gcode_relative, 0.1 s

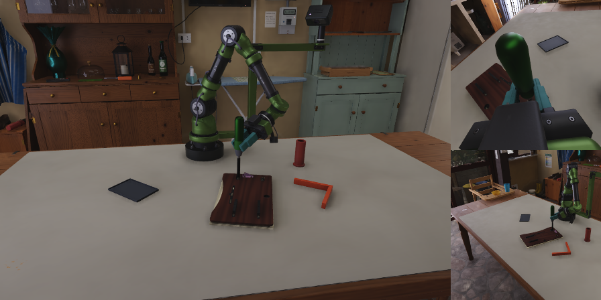R 282 100 141, 42 -76 -49, -87 -49 1, 32. Camera 1257 -93 507, -92 14 -36, 15 99 0

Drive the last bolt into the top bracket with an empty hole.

G91 G1 X0.0 Y0.0 Z0.0 A0.0 B0.0 C0.0 S0.4
